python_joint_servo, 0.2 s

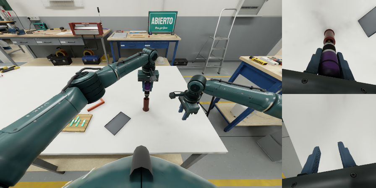R joints 74 52 -85 106 79 -86 139, 440 -229 123, 0 0 -100, 100 9 0, 40. L joints 84 -8 -76 40 74 -94 46, 577 -37 192, 2 0 -100, 1 100 0, 32. Torso joints 395. Base. Head 0 42. Camera 114 0 570, 74 0 -67, 0 -100 0
right.servo_j([1.299, 0.907, -1.475, 1.854, 1.381, -1.497, 2.434])
right.gripper.move(0.040)
left.servo_j([1.459, -0.134, -1.323, 0.706, 1.288, -1.645, 0.808])
left.gripper.move(0.032)
torso.move(0.395)
base.move(0.000, 0.000, 0.000)
head.move(0.003, 0.733)

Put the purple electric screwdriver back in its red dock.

right.servo_j([1.295, 0.907, -1.478, 1.853, 1.379, -1.494, 2.434])
left.servo_j([1.447, -0.137, -1.325, 0.697, 1.281, -1.635, 0.804])
left.gripper.move(0.000)
